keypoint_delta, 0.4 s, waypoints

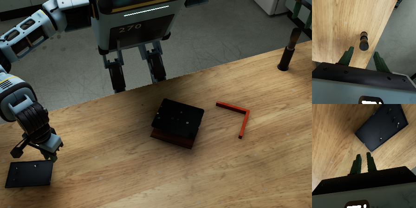R -355 946 570, 0 100 0, -91 0 42, 17. L 554 773 1068, 0 100 0, -42 0 91, 60. Camera 1022, -1 77 64, 100 1 0

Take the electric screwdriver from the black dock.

R440507477483500488512500509 L500500500500500500500500500
